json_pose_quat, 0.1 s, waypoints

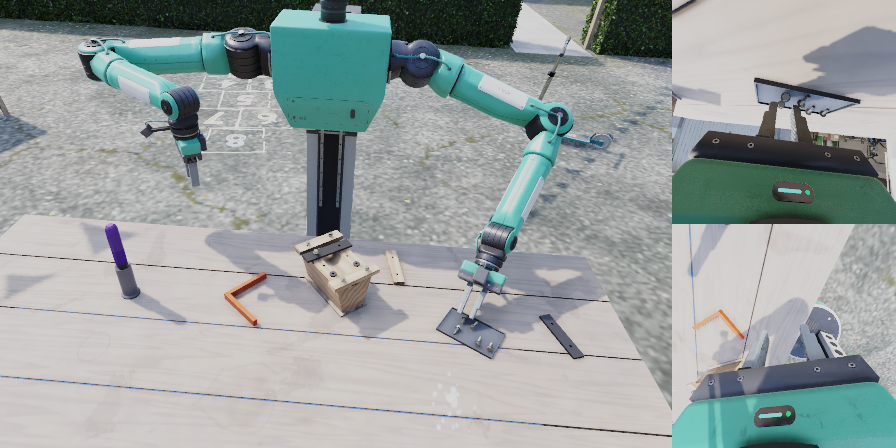R 361 -343 1014, 0 0 -100, -87 -50 0, 46. L 565 405 794, 64 -35 -68, 48 88 0, 20. Base. Camera 1412 95 1659, -81 -4 -59, -7 100 4
{"right": {"position": [0.361, -0.343, 1.014], "rotation": [0.002, -0.866, 0.499, 0.001], "gripper": 0.046}, "left": {"position": [0.565, 0.405, 0.794], "rotation": [0.385, 0.229, 0.889, -0.100], "gripper": 0.020}, "base": [0.000, 0.000, 0.000]}

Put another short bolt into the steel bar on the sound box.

{"right": {"rotation": [0.004, -0.866, 0.500, 0.000]}, "left": {"position": [0.563, 0.406, 0.785], "rotation": [0.381, 0.232, 0.889, -0.104]}}
